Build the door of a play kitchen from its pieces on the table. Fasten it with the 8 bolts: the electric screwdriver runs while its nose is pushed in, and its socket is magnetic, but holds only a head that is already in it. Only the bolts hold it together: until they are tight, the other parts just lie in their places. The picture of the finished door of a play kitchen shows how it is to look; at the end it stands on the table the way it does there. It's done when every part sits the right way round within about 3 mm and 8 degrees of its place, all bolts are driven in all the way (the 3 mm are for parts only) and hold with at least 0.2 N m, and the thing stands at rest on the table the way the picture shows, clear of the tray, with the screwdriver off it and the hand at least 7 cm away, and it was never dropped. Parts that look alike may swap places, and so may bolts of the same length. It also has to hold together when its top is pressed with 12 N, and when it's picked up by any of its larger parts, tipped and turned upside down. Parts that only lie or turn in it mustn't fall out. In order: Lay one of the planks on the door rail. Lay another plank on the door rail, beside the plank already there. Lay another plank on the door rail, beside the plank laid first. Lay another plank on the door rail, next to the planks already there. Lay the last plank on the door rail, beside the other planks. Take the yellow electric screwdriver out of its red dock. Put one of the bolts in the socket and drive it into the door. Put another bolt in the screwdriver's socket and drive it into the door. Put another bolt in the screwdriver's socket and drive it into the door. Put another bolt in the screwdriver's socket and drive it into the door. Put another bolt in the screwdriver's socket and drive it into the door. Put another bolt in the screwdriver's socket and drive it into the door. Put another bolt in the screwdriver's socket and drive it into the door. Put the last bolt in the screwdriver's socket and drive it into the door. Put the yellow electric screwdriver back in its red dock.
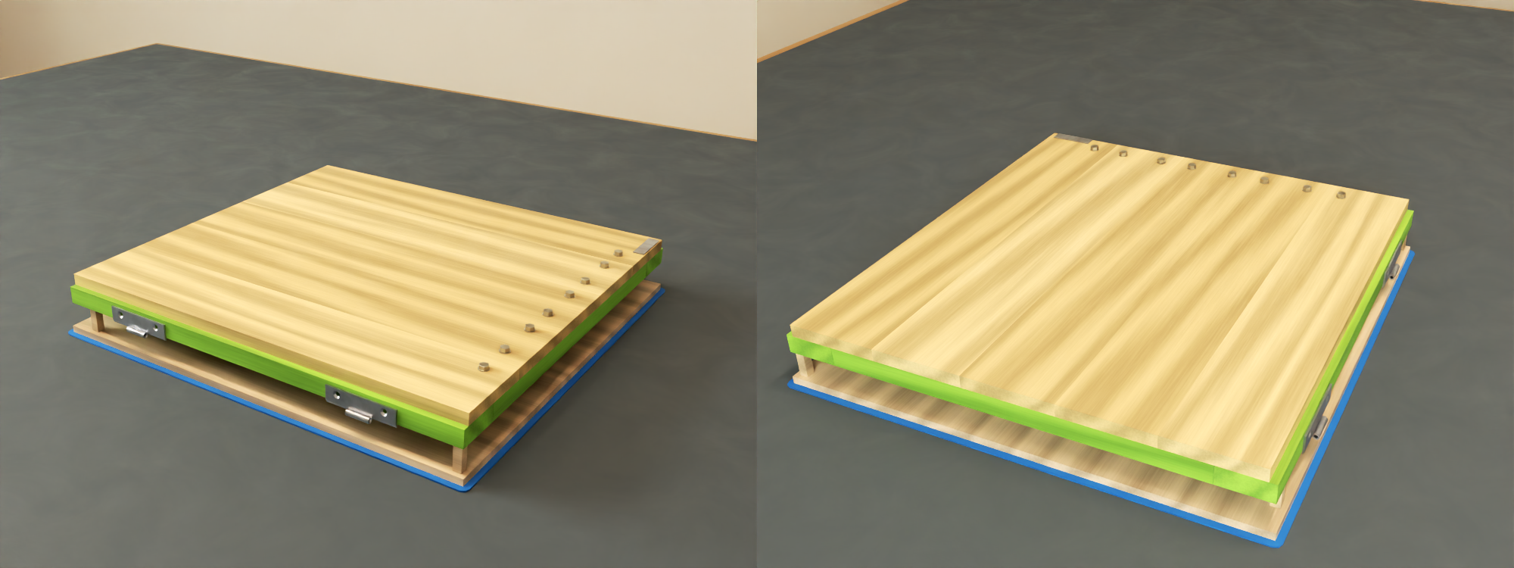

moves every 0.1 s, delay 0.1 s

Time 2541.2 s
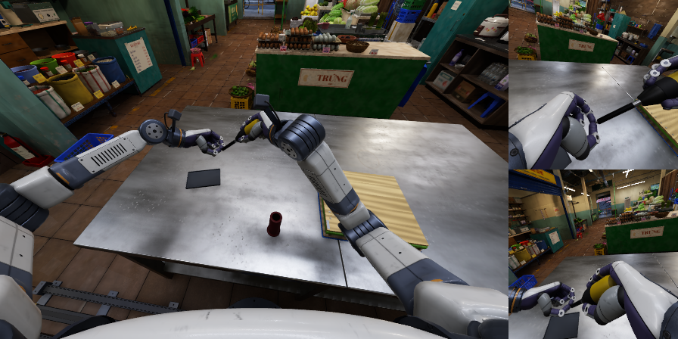C548 R490580356428565526523487596027t515524624i524565625m506567625r490543556l478542551e571612294 L470604364573564475471495404000t517460605i520447607m506455565r490458557l478459552e378575286 E500548

hold
Rt504529490 Lt501495497i501505497
L501500500t501491495i501508495
Lt501490494i501509494m500500499
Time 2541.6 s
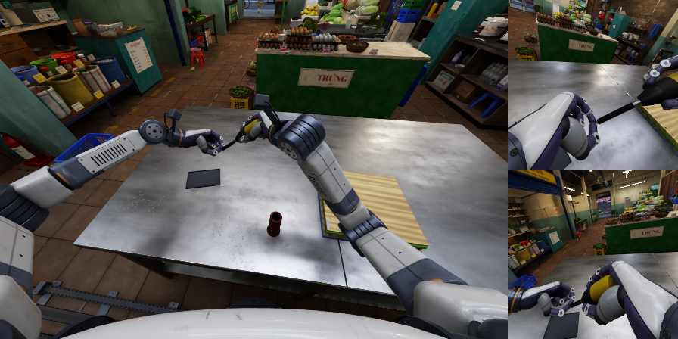C548 R490580356429565526523487596027t515524624i524565625m506567625r490543556l478542551e571612294 L470604364573564475471495404000t517460605i520447607m506455565r490458557l478459552e378575286 E500548

L501499500t502490494r500500499l500499499
Lr500499499
L502498499m500500499
L504496498
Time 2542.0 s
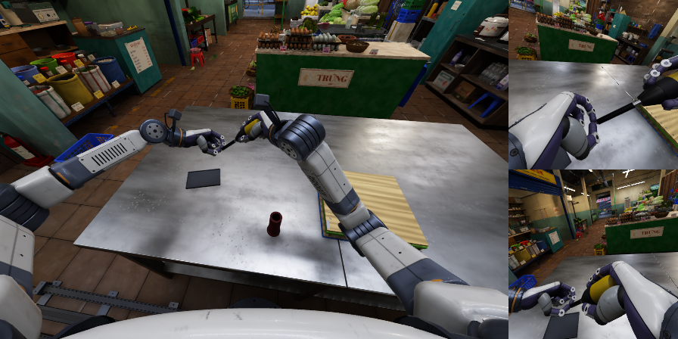C548 R491580356429565526523487596027t516524624i524565625m506567625r490543556l478542551e571612294 L470604364573564475471495404000t517459605i522447607m506455564r490457556l478458551e378575286 E500548

L505495498
L505494497i499509495
Ri497488496 L505494497t502494497i498506497
L505494497500500500500t503497499i499503499m500500502r500501501l501501501
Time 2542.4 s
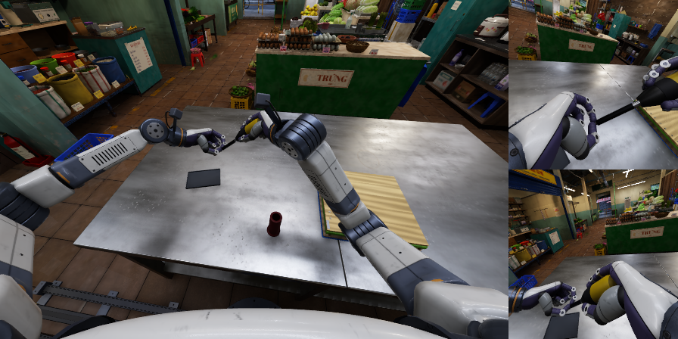C548 R491579356428565526523487596027t516524624i524565625m506567625r490543556l478542551e571612294 L471603363573564475471495404000t516459605i521447607m506455563r490457556l478458551e378575286 E500548

L504495498499500501500m500500503r500501503l501501502
L503497498499499503500t503496498i501504497m500500504r500501503l501501503
L503497498499498504500t503496498i501506496
L503496499500498503500t502495498i501507496
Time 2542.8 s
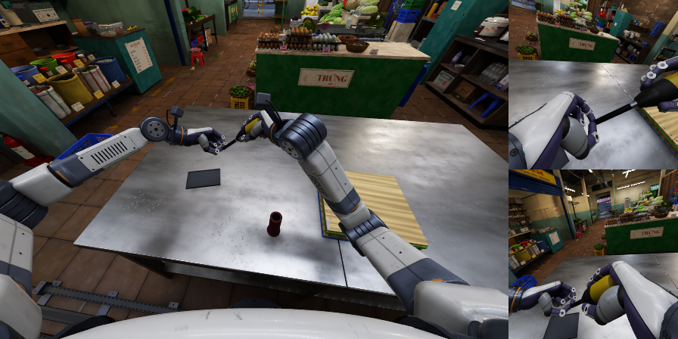C548 R491579356429565526523487596027t516524624i523565625m506567625r490543556l478542551e571612294 L472603363571566475473493404000t517458605i519446608m506456566r490458559l479459554e378573287 E500548

L503497499501500500500t503495498i501508496
L503497499501501497500t503494497i501508495m500500499r500500499l500500499
Rt503529490 L503497500501502496500t503493497i502509495
L503497500502502496500t503493496i502509494m500500498
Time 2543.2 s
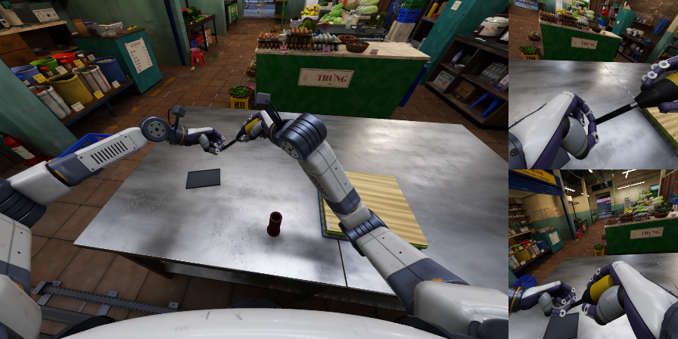C548 R491579356429565526523487596027t516524624i523565625m506567625r490543556l478542551e571612294 L472603363572565475473493404000t516458605i519446608m506456567r490458559l479459554e378573287 E500548

Lt503492496r500500499l500500499
L502497499501501499500i502511493r500499498
Lt503491495i502511492m500500499l500499499
Lm500500498l500499499
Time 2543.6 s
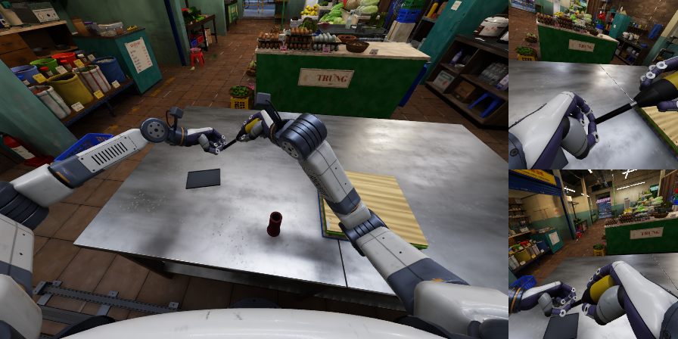C548 R491579356429565527524486596027t516524624i523565625m506567625r490543556l478542551e571612294 L472603363573564475471495404000t516458605i519446609m506456565r490458558l478459553e378574287 E500548

Lm500499498r499500499l500499499
hold
Ll500500499
Lt504492496
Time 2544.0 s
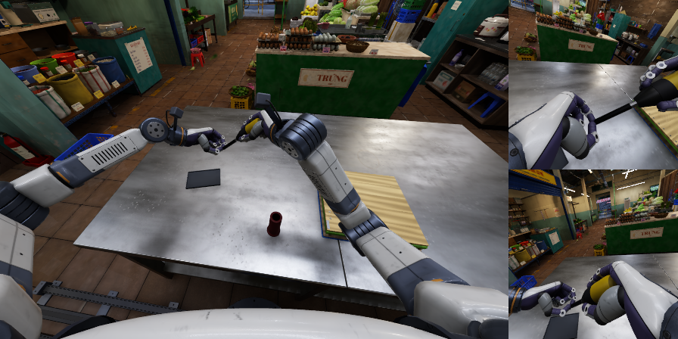C548 R491579356429565527524486596027t516524624i523565625m506567625r490543556l478542551e571612294 L472603363573564475471495404000t516458605i519446608m506455563r490457557l478458551e378574287 E500548

Lt503493497i502510493r500499499
L502498500t504495498i502508494
L501499500t503497499i501507495
L501499500t502498500i500506496
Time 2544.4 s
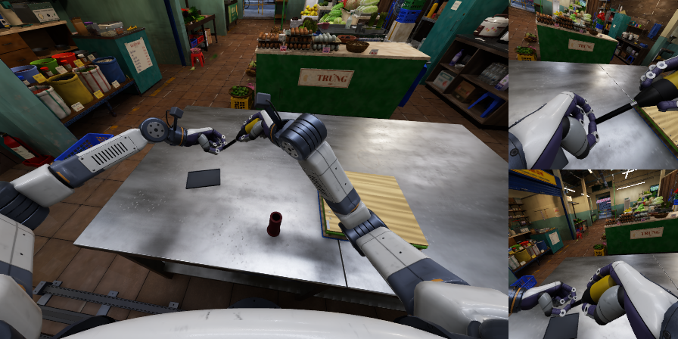C548 R491579356429565527524486596027t515524624i523565625m506567625r490543556l478542551e571612294 L472603363573564475471495404000t518458605i520446609m506455563r490457556l478458551e379575287 E500548

Lt502499500i500505497r500500501l501500501
L500500500i501504497m500501502r500501501
Ri499488497 L499501500t502499500r500501502l501501502
L497502501i501503498m500501503r500501502
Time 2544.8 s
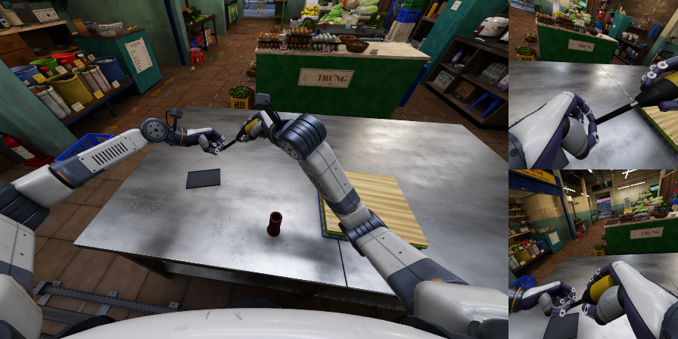C548 R491579356429565526524487596027t516524624i523565625m506567625r490543556l478542551e571612294 L471603363573564475471495404000t517459605i519446609m506455564r490457557l478458552e379575286 E500548

Rt503529490 L496503501i500503498m500500503r500501503l500501502
L495505502t501499500m500500503l500501502
L494506502r500501502
L494507502m500500502l501500502
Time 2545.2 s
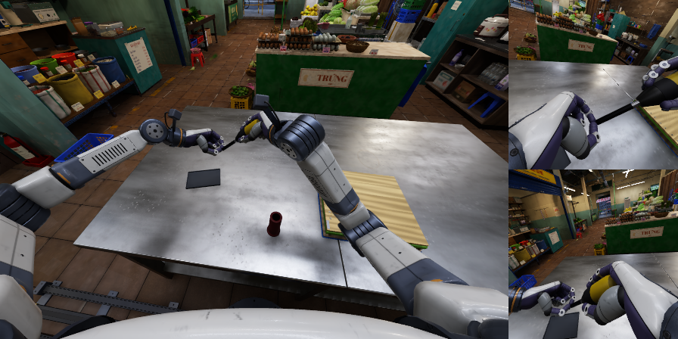C548 R490580356429565526524487596027t516524624i524565626m507567625r490543556l478542551e571613294 L470605364573564475471495404000t518460606i519447608m507456567r490459560l478460554e378576286 E500548

L494506502r500500501
Lm500500502r500500501
Li500501500r500500501l500500501
L500500500
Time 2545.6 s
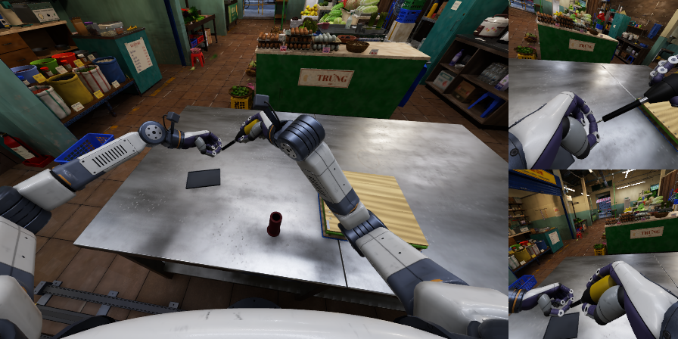C548 R490580356429565526524487596027t516524624i524565626m507567625r490543556l478542551e571613294 L468607365573564475471495404000t518459606i519448607m507456569r490459561l479460556e378577286 E500548

hold
hold
hold
hold
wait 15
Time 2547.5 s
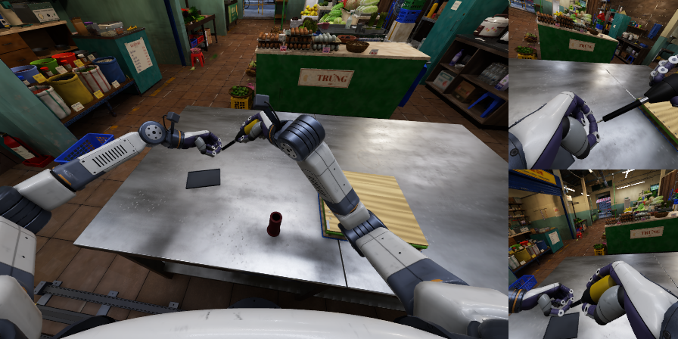C548 R490580356429565526524487596027t516524624i524565626m507567625r490543556l478542551e571613294 L468607365573564475471495404000t518459606i519449607m507456570r490459562l479460556e378577286 E500548

Rt504529490
hold
hold
Ri498488496
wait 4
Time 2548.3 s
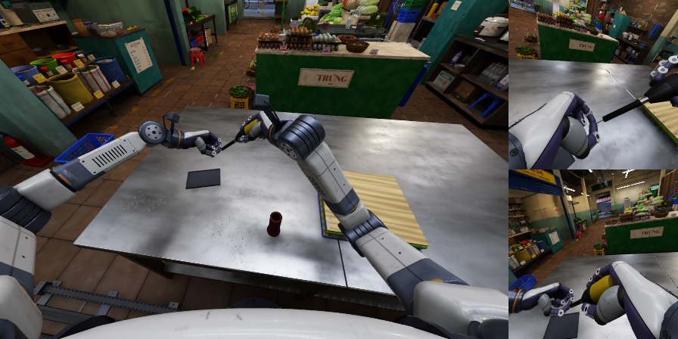C548 R490580356429565526524487596027t516524624i524565625m507567625r490543556l478542551e571613294 L468607365573564475471495404000t518459606i519449607m507456570r490459562l479460556e378577286 E500548

Rt503529490
hold
hold
hold
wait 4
